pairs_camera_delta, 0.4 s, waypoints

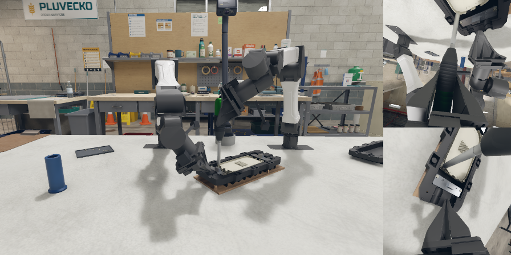R 50 123 627, 58 78 23, 80 -50 -34, 2. L 90 -16 663, -82 50 27, -18 22 -96, 35. Camera 312, 0 -98 -22

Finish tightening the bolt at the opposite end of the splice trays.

R: position x=+0 y=+0 z=+0 rotation rx=+0.0 ry=-0.4 rz=+0.8 grip=+1 | L: position x=+0 y=-3 z=+0 rotation rx=-0.5 ry=+0.0 rz=+0.6 grip=-10
